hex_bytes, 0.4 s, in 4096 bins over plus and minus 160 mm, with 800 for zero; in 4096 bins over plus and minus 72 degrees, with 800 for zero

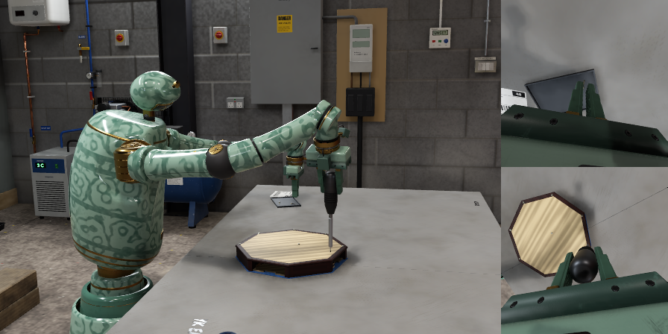R 214 375 1594, 12 96 25, 89 1 -46, 36. L 168 565 2321, 0 100 0, -30 0 -95, 7. Base. Camera 1373, 0 19 98, 100 2 0

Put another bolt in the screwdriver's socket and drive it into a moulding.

7F380382D800800800C3D800800800800800800EBA800800800
